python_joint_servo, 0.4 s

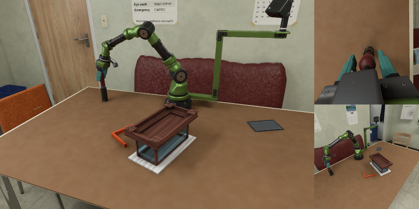R joints 54 30 -44 93 16 55 -35, 41 -514 167, 3 -34 -94, -100 -6 -1, 56. Camera 1206 332 625, -84 -33 -43, -35 94 -3
arm.servo_j([0.935, 0.526, -0.763, 1.619, 0.275, 0.965, -0.617])
arm.gripper.move(0.056)

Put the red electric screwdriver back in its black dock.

arm.servo_j([0.918, 0.475, -0.803, 1.520, 0.157, 1.128, -0.606])
